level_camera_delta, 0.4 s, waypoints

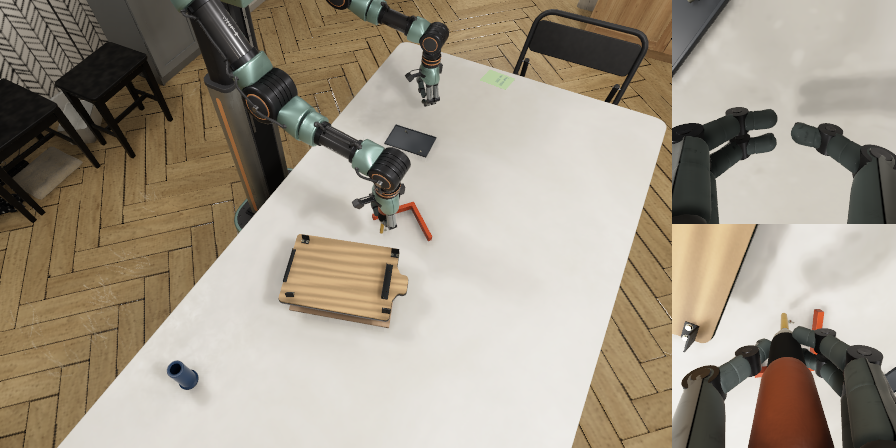R 74 954 660, -1 99 17, -35 -16 92, 18, tips 0 -18 145, 12 16 145, -12 18 146. L 252 1038 1196, 0 100 1, -30 -1 95, 11, tips 0 15 130, 12 -14 131, -12 -14 131. Base. Camera 1088, -4 83 56, 100 5 0

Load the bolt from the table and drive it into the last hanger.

R503484499499499500486t500531484i500479491m500472487 L500500500500500500499t500499500i500500500m500500500 B500500500
